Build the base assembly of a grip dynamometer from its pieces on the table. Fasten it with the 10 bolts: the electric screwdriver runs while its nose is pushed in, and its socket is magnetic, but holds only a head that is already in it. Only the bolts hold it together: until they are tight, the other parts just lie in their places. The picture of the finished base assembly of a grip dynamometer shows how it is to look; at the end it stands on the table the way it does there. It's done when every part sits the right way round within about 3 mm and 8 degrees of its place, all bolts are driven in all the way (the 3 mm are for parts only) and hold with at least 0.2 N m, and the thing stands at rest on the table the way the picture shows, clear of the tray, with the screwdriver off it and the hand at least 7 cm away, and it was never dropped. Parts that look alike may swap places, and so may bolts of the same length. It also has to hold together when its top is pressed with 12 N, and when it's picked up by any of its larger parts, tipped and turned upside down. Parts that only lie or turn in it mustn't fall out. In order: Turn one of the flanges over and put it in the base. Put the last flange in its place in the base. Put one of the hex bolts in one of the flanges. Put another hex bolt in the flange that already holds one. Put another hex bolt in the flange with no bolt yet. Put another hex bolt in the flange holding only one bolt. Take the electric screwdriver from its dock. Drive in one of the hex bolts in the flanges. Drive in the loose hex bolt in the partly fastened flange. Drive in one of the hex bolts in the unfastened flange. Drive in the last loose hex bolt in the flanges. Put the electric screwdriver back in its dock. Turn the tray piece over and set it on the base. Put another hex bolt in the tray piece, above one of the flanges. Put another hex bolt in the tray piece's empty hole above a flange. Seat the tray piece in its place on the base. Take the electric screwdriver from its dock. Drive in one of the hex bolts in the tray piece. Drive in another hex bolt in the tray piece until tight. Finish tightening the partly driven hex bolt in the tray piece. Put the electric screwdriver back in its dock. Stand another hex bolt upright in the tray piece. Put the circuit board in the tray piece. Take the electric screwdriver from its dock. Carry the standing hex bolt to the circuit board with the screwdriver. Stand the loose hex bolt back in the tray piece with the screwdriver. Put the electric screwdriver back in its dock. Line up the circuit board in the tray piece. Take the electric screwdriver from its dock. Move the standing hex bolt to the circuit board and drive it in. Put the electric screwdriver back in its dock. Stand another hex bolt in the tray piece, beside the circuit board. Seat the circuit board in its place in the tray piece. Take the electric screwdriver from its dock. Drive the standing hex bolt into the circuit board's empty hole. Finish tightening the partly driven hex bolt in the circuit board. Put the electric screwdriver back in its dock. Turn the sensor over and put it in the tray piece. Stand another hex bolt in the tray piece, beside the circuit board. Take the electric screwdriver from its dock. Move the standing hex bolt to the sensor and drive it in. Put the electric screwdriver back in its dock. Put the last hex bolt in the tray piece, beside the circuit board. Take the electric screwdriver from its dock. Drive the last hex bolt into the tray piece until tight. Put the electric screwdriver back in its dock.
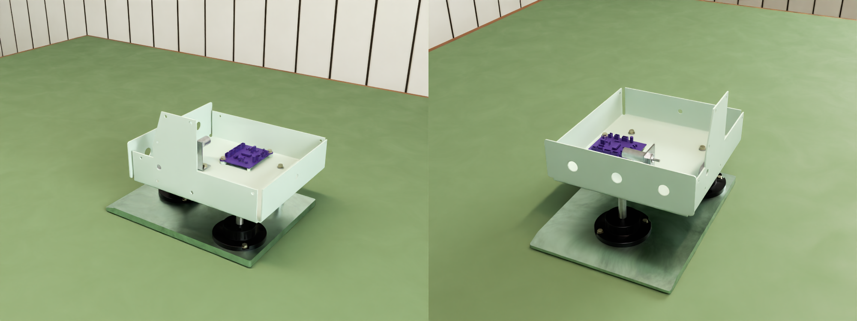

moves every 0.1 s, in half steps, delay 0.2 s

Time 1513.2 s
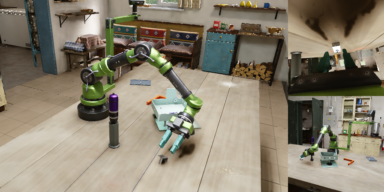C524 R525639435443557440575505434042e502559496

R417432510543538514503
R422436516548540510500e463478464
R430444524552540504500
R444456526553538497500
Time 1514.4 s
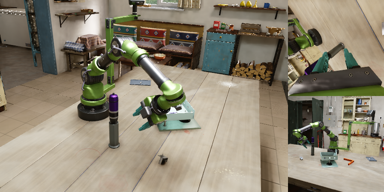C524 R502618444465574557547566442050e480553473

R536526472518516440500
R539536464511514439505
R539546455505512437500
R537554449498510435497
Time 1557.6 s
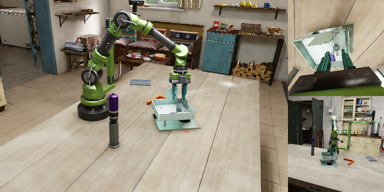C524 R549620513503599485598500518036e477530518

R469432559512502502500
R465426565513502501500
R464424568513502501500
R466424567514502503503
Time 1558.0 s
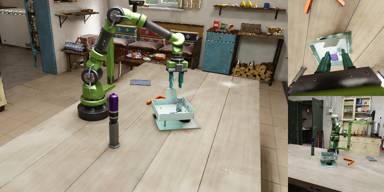C524 R543607524503600492599498516036e467526521

R466424567514502503500
R467426569514502503500
R464434577516502502500
R462442584518502501494
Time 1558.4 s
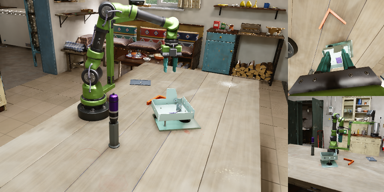C524 R535591538502600502599498515039e459523523

R460452589519502503500
R461462591520502502500
R463472595520502502504
R464484598521502504500
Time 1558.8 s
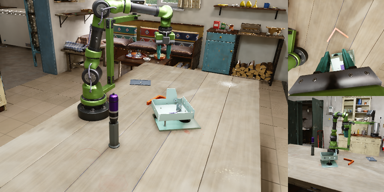C524 R526579559501599517599497512034e452522524

R466494602523504503500
R467504606522504501500
R469516605522502501500
R472528601520502502500
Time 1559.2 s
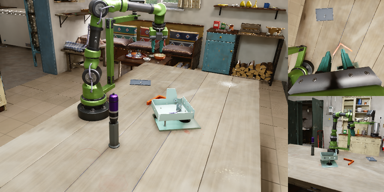C524 R519579582500595532599497510033e450521526

R473542594519502503500
R474554590519502503503
R477564582516502502500
R481570576513502501500
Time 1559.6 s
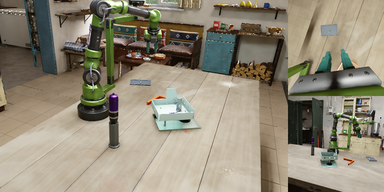C524 R514587599498590543600498508033e454522528

R484578568511502500500
R487584565511502500496
R488588562512502502500
R486588563512500502500
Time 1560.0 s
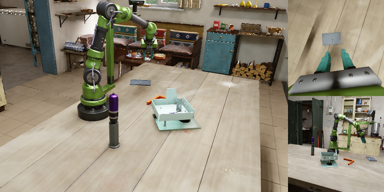C524 R509605616498585552600498506036e462524532

R486588563511500500506
R487588560511502500500
R488586558509502500500
R488584558509502500500
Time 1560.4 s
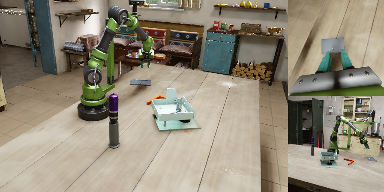C524 R506621628498582558600499506032e475531539

R489580555509500500500
R489574550509500500500
R492558536506500499500
R495542518504500498500
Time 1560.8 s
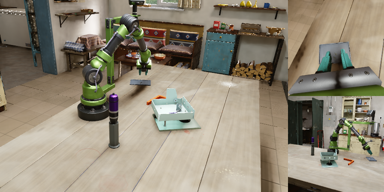C524 R503639641497578563600500505032e487542548

R500526504
hold
R502502499
hold
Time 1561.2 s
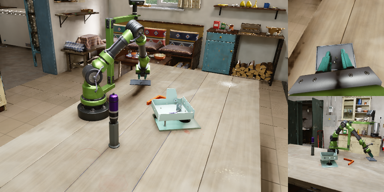C524 R503643642497577564600499505032e491546550

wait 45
R500502500500500500486
R498506501
R497512499500502500500
R497516499
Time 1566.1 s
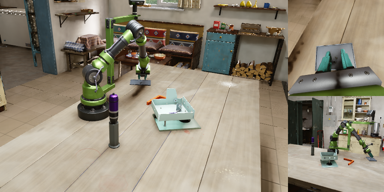C524 R503644642497577564600499505032e491547550

R497518499500502500500
R498516501
R498514501500502500500
R499512498
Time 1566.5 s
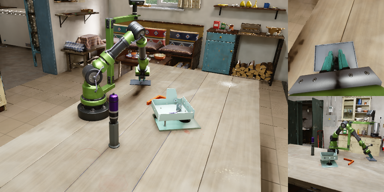C524 R502647642498577564600499504018e493549551

R497510499
R498508501
R498506501
hold
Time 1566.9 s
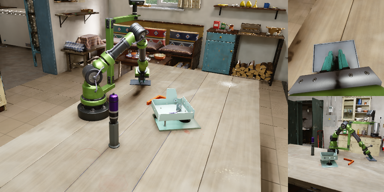C524 R502649642499577564600499503018e494550551

hold
R500500500500502500482
hold
hold
hold
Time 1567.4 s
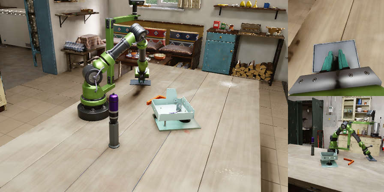C524 R502649642499577564600499502018e494550551

hold
hold
hold
hold
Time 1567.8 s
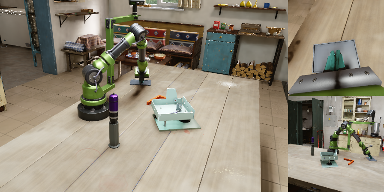C524 R502649642499577564600499502006e494550551

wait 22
R504496500500498500500
R511486504500496500500
R523484514500494500500
R539490525500490500500
R541504524500490500500
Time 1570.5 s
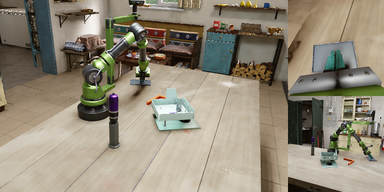C524 R504647643498577564600499505006e494550552

R524516516e522530506
R509516507502498499514
R503508501502498499512
hold
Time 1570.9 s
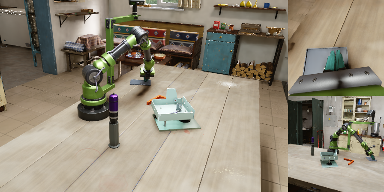C524 R510649647494576564600499510006e497555553

hold
hold
hold
R498496501499498503500
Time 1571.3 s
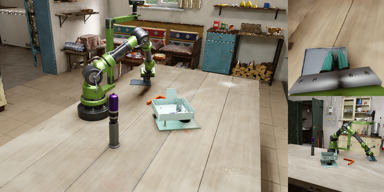C524 R510649647494576564599499510018e497555553

R498486501500490504500
R500480500502478506500
R497484499505464507504
R496490500508456509505
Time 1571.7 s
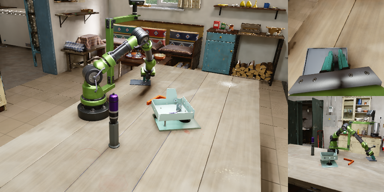C524 R510647647485576564598502522018e499556552

R497490499512452512500
R499490498516452513509
R498490496521454513500
R497490497523456512504
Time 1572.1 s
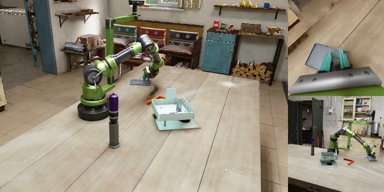C524 R509645647460569561586505550027e506567549

R497490497524460511500
R497490497523468512500
R498494496517478510500
R499496498511486506500
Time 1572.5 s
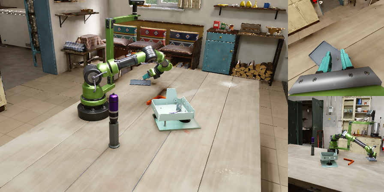C524 R509643646438555556568501573031e511581551

hold
R499498503501498502504
R498500501500500500500
hold
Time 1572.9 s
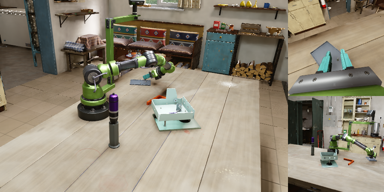C524 R509642646433550555563500578031e511585552

hold
R500500500500500500497
hold
hold
hold
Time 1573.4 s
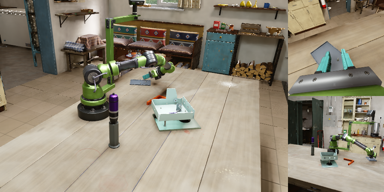C524 R509643646433550555563499577035e511584552

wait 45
R500500500500500500480
R500502500500502500500
R500506500500506500500
R501510502500510500500
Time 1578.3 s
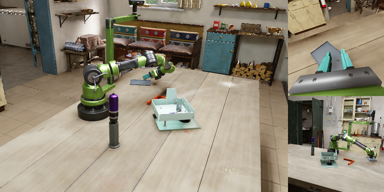C524 R509643646434551556564499577032e511584552

R501514502500514500500
R501518502500516500500
R501516502500518500500
R501514502500516500500
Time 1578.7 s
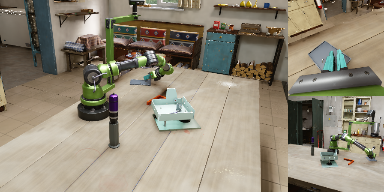C524 R508646646440550562572499570012e512584548

R500512500500512500500
R502510499500510500500
R502508499500508500500
hold
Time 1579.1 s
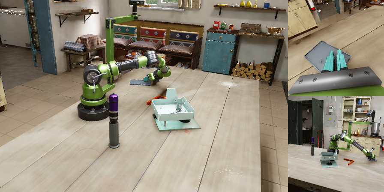C524 R509648646445550567577499564012e513583545

R500502500
R500502500500500500488
hold
hold
hold
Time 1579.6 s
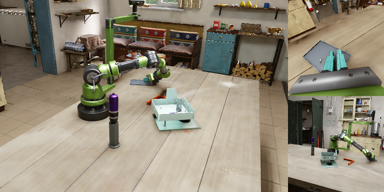C524 R509649646446550568578499562006e513583544

hold
hold
hold
hold
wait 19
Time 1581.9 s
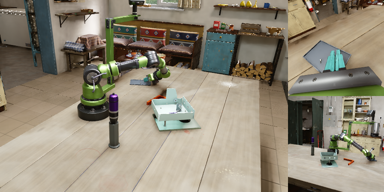C524 R509649646446550568578499562006e513583544

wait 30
R500500500
R500486500
R502468495
R505456472495502498500
R507454440489502496500
R510456417485502496500
R514460407483502496500
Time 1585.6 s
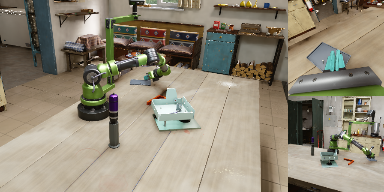C524 R510641640448554567579500561006e512573539

R514460402483504496500
R514460402483504496500
R513460403483504496500
R512460401482504495500
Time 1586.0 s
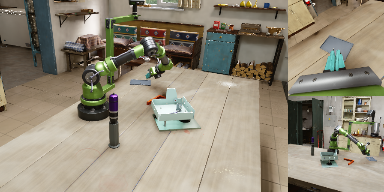C524 R513632620453563562581504558006e506557527

R512466397481504495500e453442453
R514472396481504495500
R512476397480504494500
R509478396480506494500
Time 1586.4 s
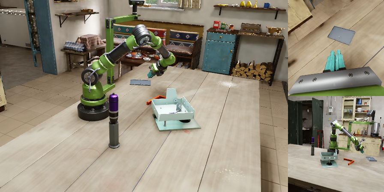C524 R515626601457571555583508555006e496544517

R509484394477506492500
R510488393477506492500
R511492390477508492500
R511496390476508491500
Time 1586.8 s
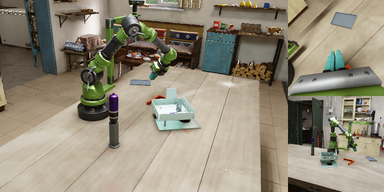C524 R517622579464581546586511549006e483535512

R510500391476508489500
R511502390476510489500
R513504390478510490500
R513504390478510490500e468488492
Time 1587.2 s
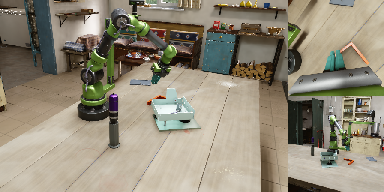C524 R520621553474591532591512540006e473529511

R515506389477510488500
R518506390477510486500
R519508392477510486500
R521510393477510488500
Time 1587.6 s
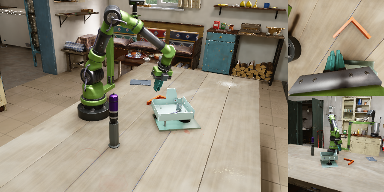C524 R523622532483596520594510532006e466526510

R521512393477512488500
R523512392478512485500
R522512401480510485500
R521514417484508487500
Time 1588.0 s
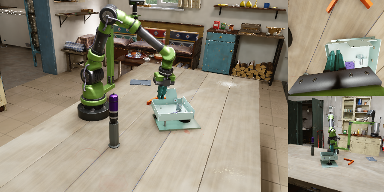C524 R527624510493600506597505523006e465526508

R515522448490506491500
R506532480
R501526497
hold
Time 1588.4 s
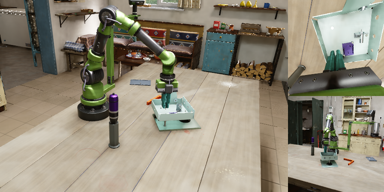C524 R531628495501600496598499518006e467527505

hold
hold
hold
hold
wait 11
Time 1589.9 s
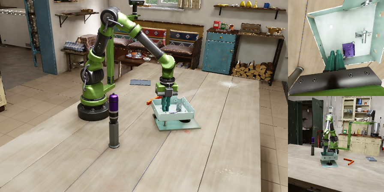C524 R531630495501600496598499518006e467528505

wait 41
R500506500
R497516499
R497522499
R500522500
R503518501
R501512502498500501500
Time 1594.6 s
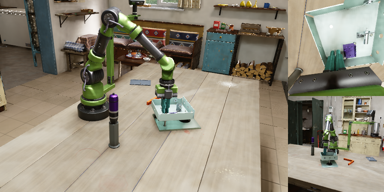C524 R531634495501600496598499518006e469529504

R500508500
hold
R499506498
hold
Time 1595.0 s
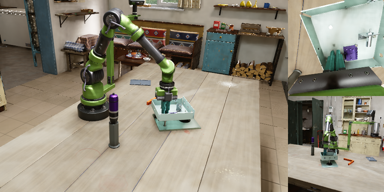C524 R531636495501600496598500518006e470529504

Re502504488
hold
hold
hold
hold
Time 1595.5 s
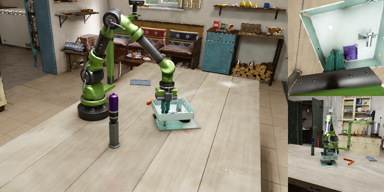C524 R531636495501600496598500518006e470529503

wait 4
R501506497
R501504497
R500504496
R502504495
hold
R501504493
